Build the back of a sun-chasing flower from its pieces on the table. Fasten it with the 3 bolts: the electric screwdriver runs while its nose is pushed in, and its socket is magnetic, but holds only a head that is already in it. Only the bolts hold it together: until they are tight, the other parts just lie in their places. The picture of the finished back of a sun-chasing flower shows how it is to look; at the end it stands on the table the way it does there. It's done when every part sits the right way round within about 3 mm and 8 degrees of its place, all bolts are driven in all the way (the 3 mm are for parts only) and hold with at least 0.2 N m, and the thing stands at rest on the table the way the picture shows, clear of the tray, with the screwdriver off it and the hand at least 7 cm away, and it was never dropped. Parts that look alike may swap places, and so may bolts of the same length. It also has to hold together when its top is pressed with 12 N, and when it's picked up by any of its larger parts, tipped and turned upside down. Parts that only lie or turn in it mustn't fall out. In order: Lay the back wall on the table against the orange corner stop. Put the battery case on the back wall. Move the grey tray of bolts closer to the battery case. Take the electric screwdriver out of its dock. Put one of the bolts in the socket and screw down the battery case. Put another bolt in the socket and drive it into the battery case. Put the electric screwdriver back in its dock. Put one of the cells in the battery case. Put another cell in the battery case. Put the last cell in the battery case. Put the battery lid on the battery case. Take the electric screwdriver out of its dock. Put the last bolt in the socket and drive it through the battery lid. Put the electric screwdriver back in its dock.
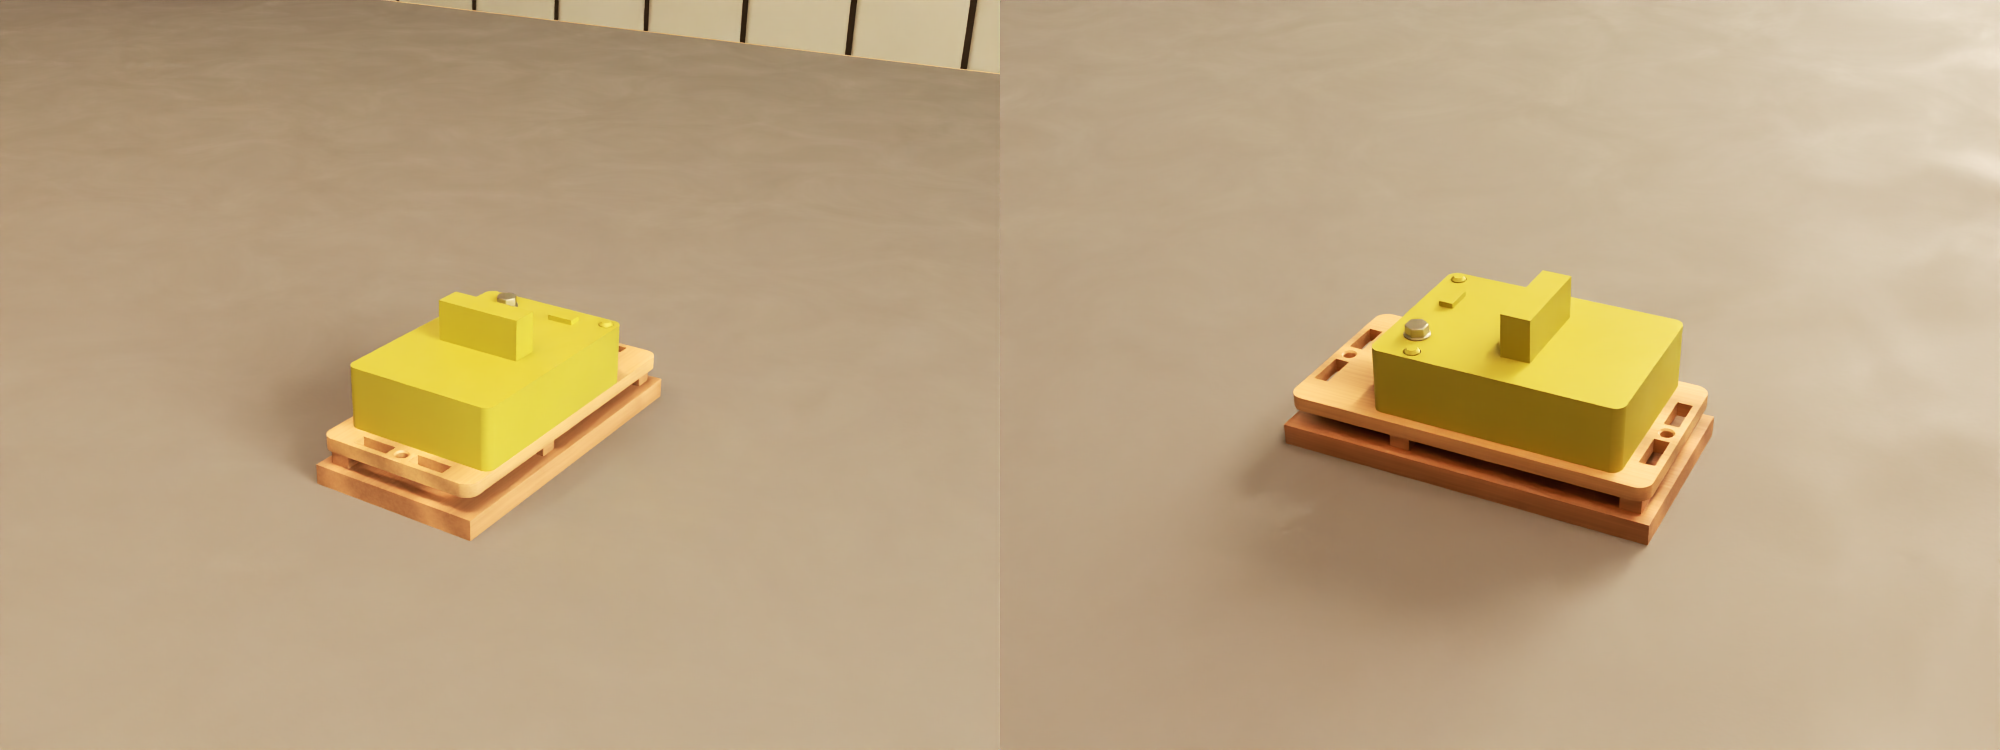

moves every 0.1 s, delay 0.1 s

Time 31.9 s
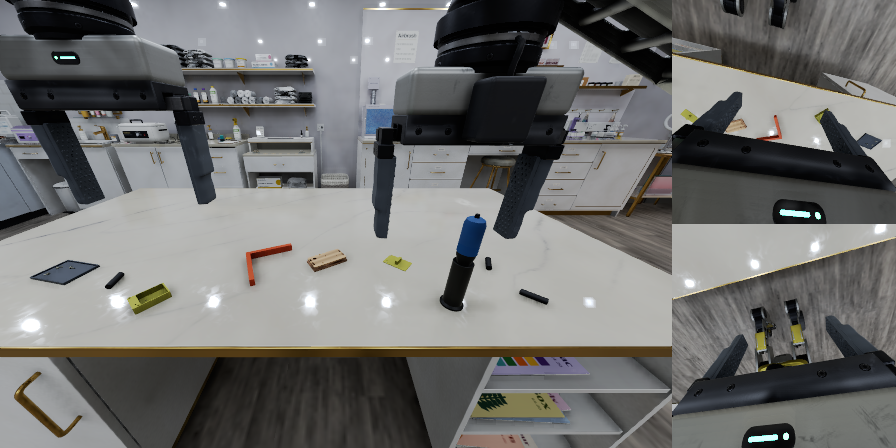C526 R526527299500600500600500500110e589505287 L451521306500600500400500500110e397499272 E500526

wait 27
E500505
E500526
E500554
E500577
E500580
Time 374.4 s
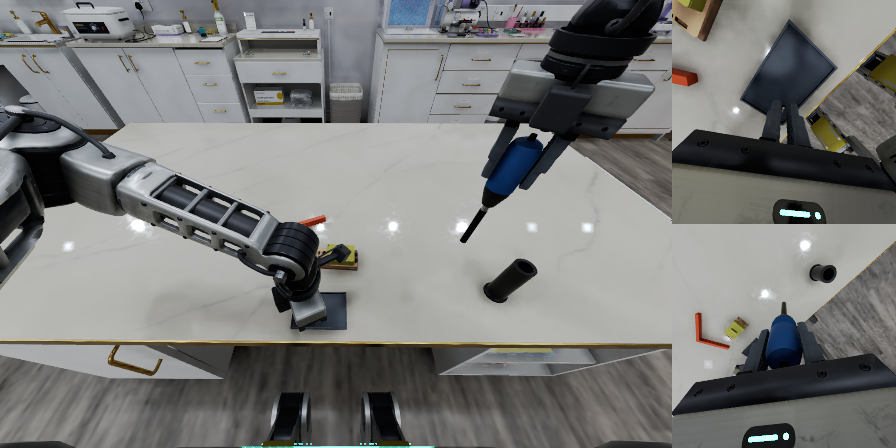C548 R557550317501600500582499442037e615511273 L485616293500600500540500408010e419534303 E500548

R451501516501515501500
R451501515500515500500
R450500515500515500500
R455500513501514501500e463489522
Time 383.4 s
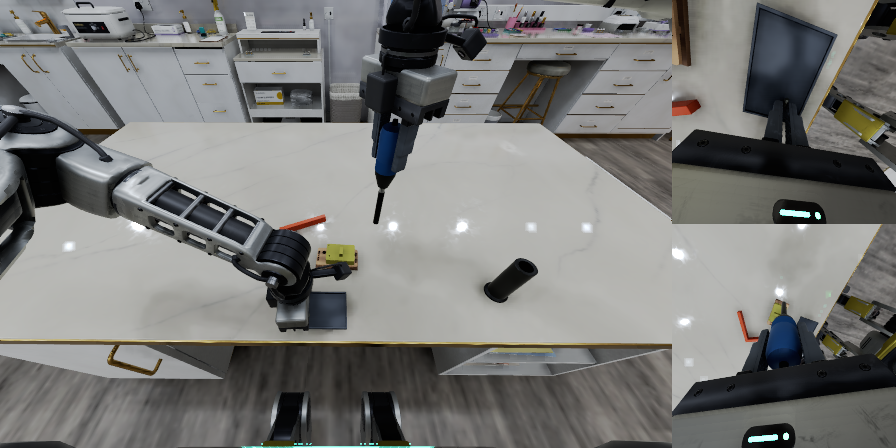C548 R520551328500600500553500415037e584502296 L482620293500600500506500400007e418533303 E500548

hold
hold
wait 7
L500498500
L500493500
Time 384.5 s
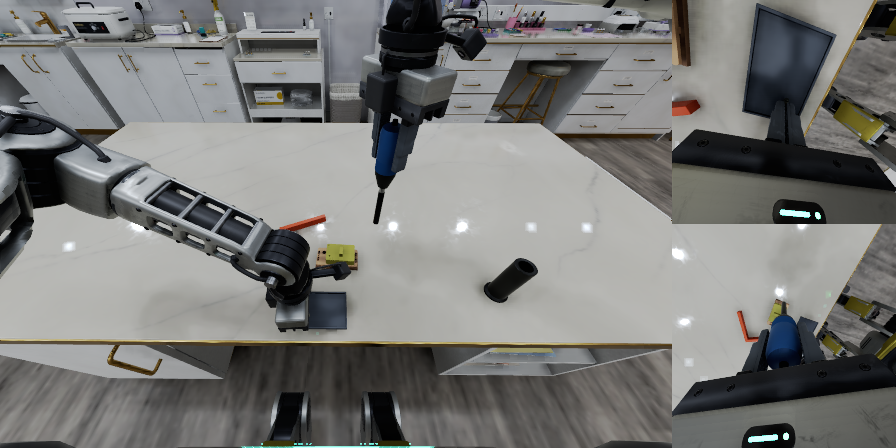C548 R520551328500600500553500415037e584502296 L482620293501600500506500400002e418533303 E500548

L499484500
L499475500
L500470502500500498500
L501469507500501494500
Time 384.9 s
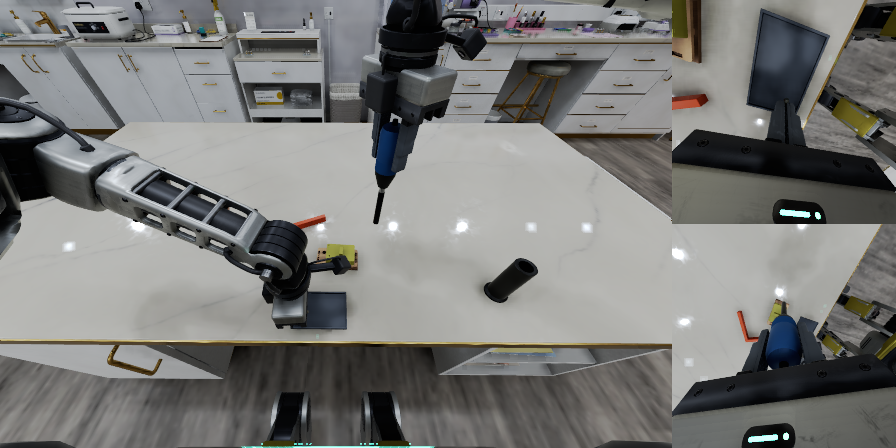C548 R520551328500600500553500415037e584502296 L482613293501600500506500400002e416529302 E500548

L501475511500502489500
L502484515500503485500e469496483
L503492516500503483500
L503497517500503482500
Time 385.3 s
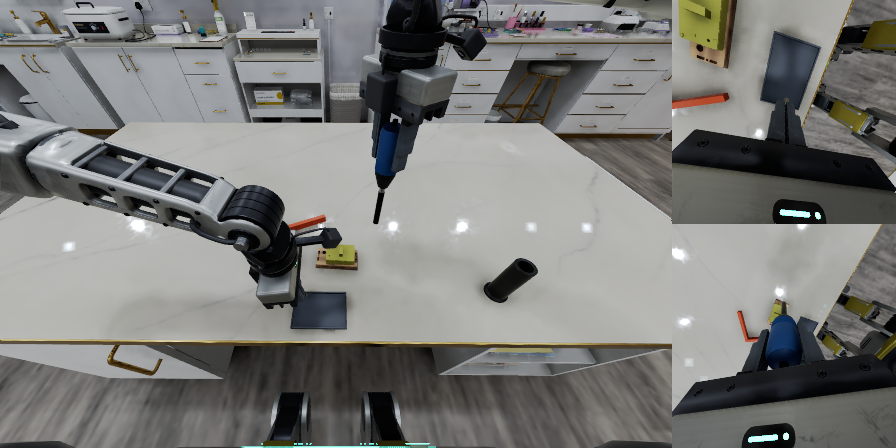C548 R520551328500600500553500415037e584502296 L482603297515599500503500400002e406525297 E500548

L503500517500503482500
L502500518500503482500
R497498499 L502499517500503482500
R492498499 L502499517500503482500
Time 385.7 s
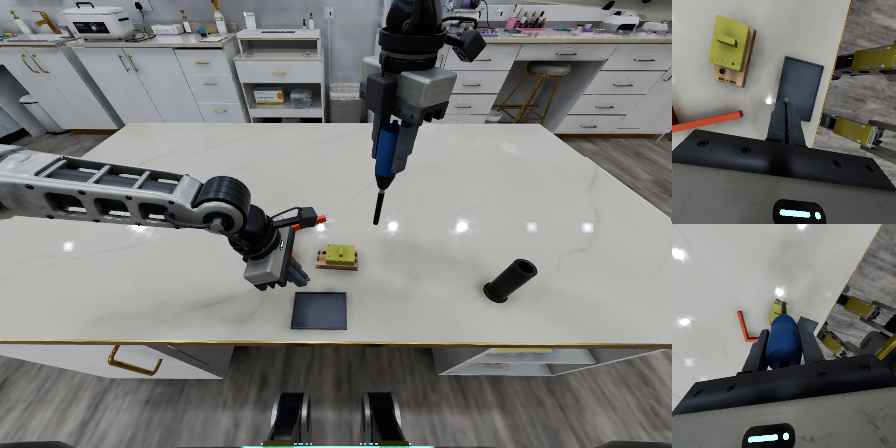C548 R520551328500600500553500415037e584502296 L484602305541591499498499400002e395530289 E500548

R484498498 L502498516500503482500
R474497497 L501498516499503482500
R464496496 L501498516499503482500
R457497496e464493508 L501498516499503483500
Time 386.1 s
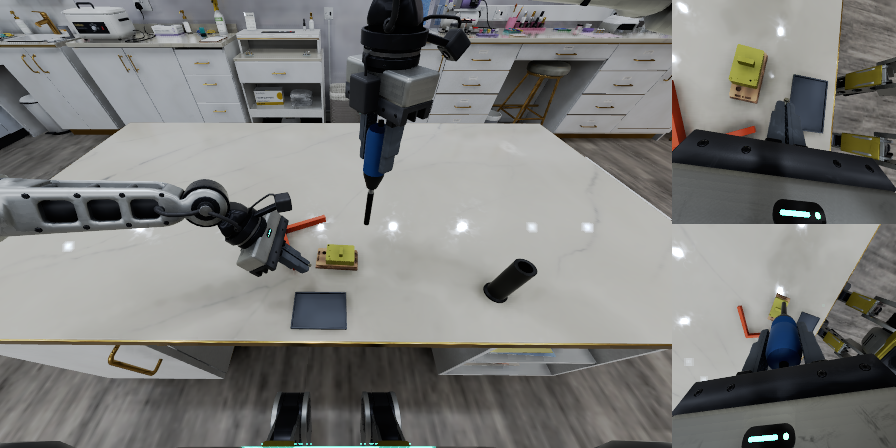C548 R513550328500600500553500415038e579501298 L484602312563577496494499400002e388537282 E500548

R460501496 L501498516499503483500
R470506496 L500498517499503482500
R482510497 L501498516499503482500
R493511498 L502497516499503482500
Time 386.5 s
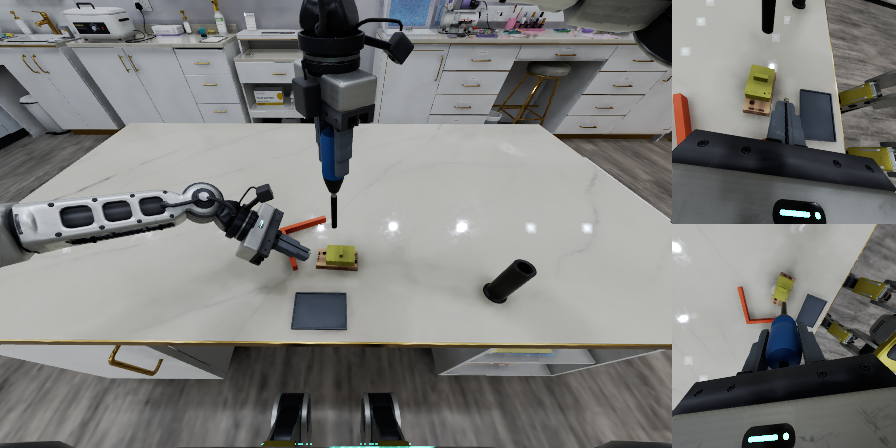C548 R497552326501600500554500416038e565501301 L484601319581558491490499401002e388548279 E500548

R498508499 L505496514498503482500
R500503500 L508496512498503483500
L515496508498502484500
L522496503498501486500
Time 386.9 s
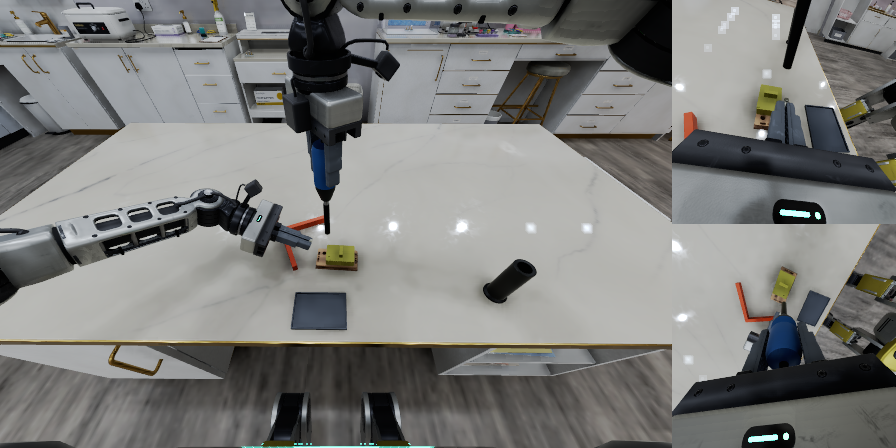C548 R495555325500600500553500415037e563502302 L486600325593535486485500401002e393558279 E500548

L523498499498500489500
L518499498499500493500e509509503
L510499498
L504499499500500499500
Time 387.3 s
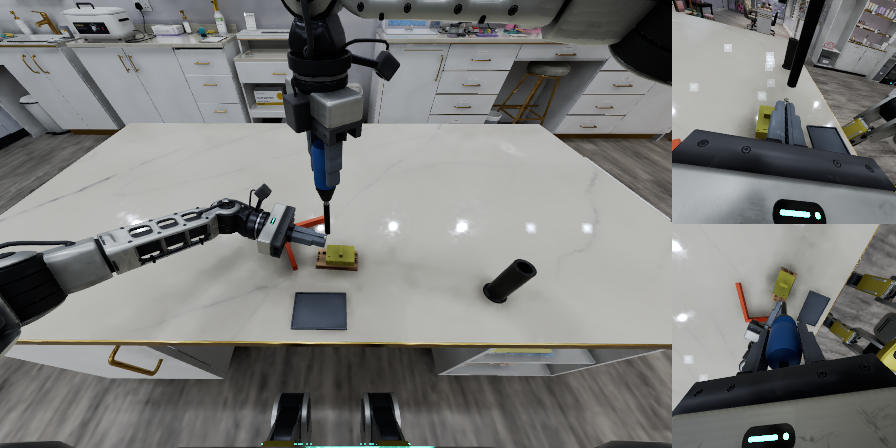C548 R495555325500600500553500415037e563502302 L495599326597519485484500401002e399565281 E500548

hold
hold
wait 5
R500500500
R500503500
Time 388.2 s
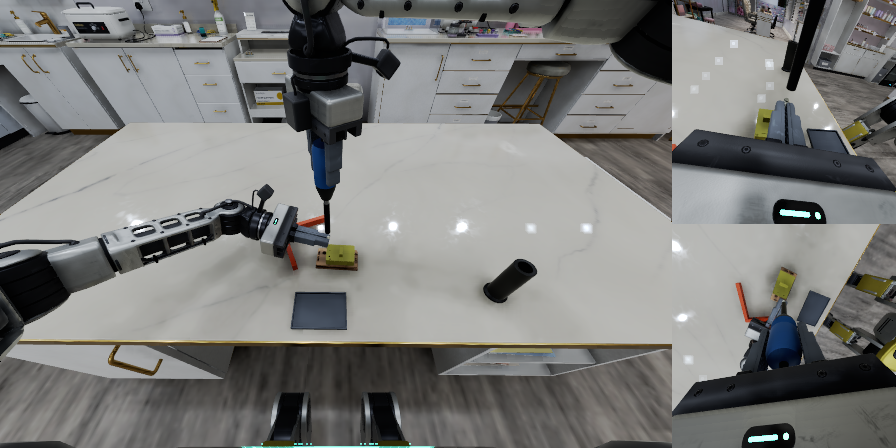C548 R495555325500600500553500415037e563502302 L496598326597518484484500401002e399565281 E500548

R500506499
R500507499
R500506500
R500505500
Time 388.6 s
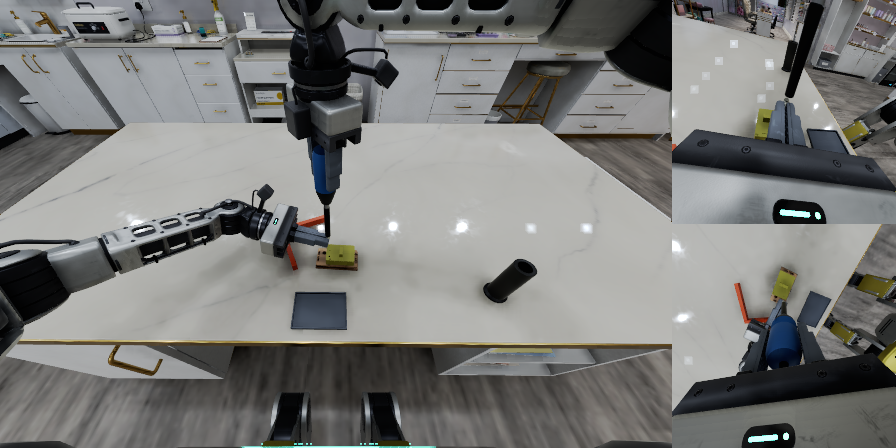C548 R495558325500600500553500415037e564503302 L496598326597518484484500401002e399565281 E500548

R500503500
R500501500
L500499500
hold
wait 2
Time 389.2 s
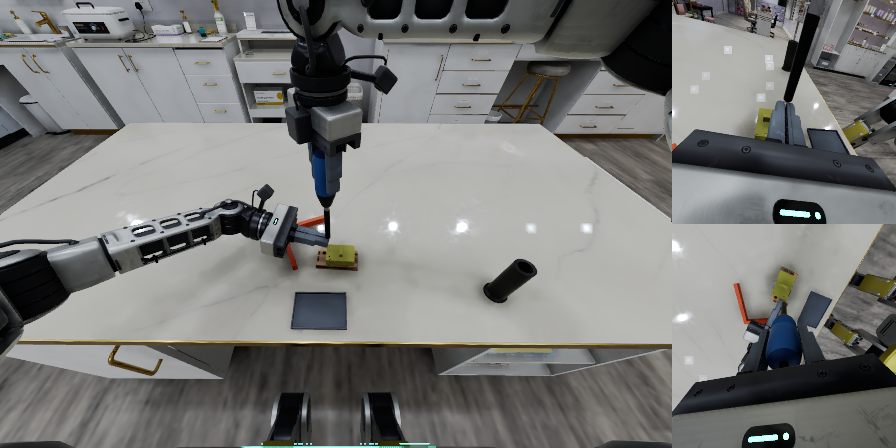C548 R495559325500600500553500415037e564504302 L496598326597518485484500401002e399565281 E500548

R500500500500499500500
R500500500500490500500
R500500500500481500500
R500500500501476500500
R500500500500476501500e501502500
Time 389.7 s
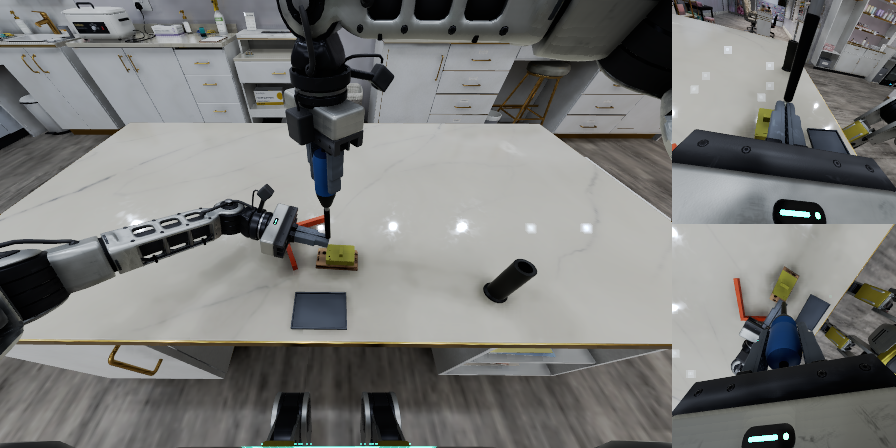C548 R495559325500600500565500424038e564505303 L496598326597518485484500401002e399565281 E500548

R500500500500476500500
R500500500500475500500
R500500500500475500500
R500501500500476500500
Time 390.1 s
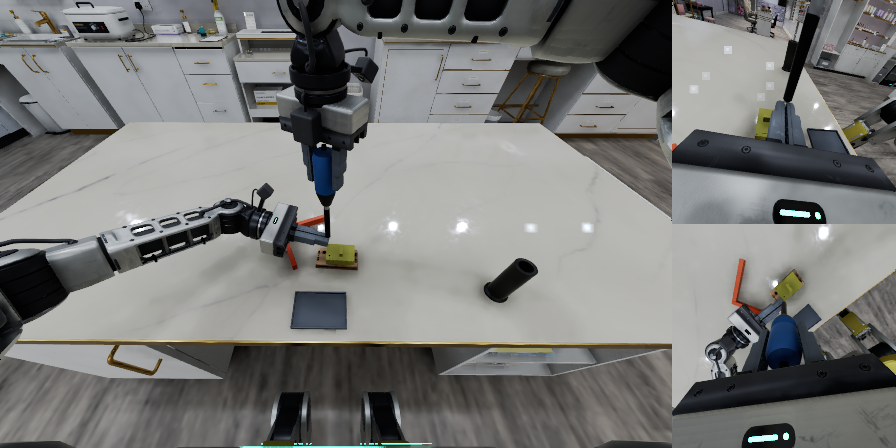C548 R495558325500600500588500452038e564505303 L496598326597518485484500401002e399565281 E500548

R500500500500476500500 L500499500500500499500
R500500500500476500500
R500500500500476501500
R500500500500475501500
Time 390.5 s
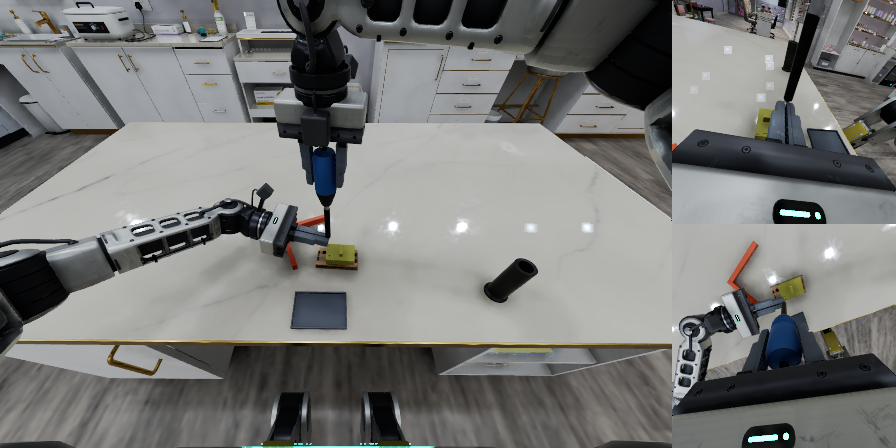C548 R495558325500600500599500487038e564507304 L496598326597518485484500401002e399565281 E500548

R500500499500475500500
R499500499500476500500e500500501
R499500499500476500500
R500500500500478500500
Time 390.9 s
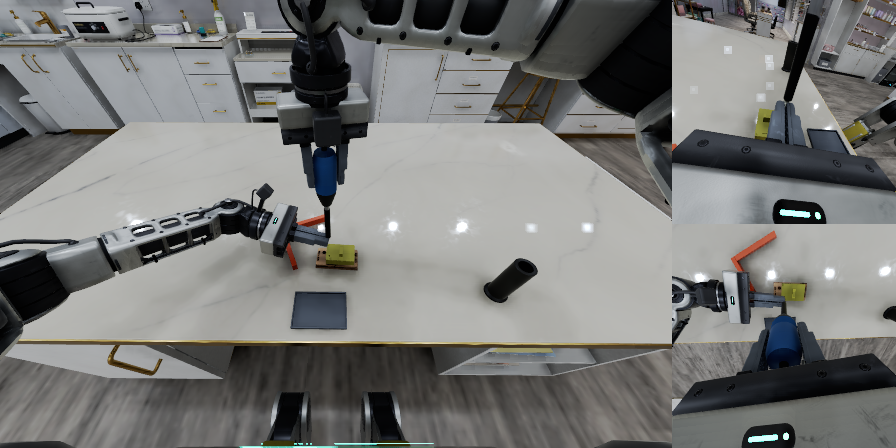C548 R495559325500600500597500523038e564509304 L496598326597518485484500401002e399565281 E500548

R500501500500489501500
R500500500500502501500
R500500500500509500500
R499500500500509500500
